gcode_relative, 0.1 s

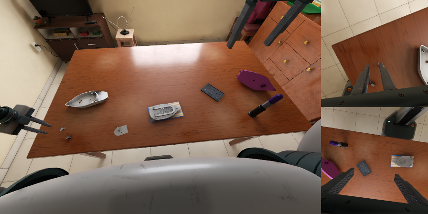R 487 -354 457, 0 0 -100, 0 100 0, 128. L 397 607 76, 3 -5 -100, 97 -22 4, 30. Base. Camera 121 -5 689, 50 -5 -86, -9 -100 0

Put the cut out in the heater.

T2 G91 G1 X4.1 Y-5.1 Z-2.2 A0.7 B0.3 C8.3 S30.1
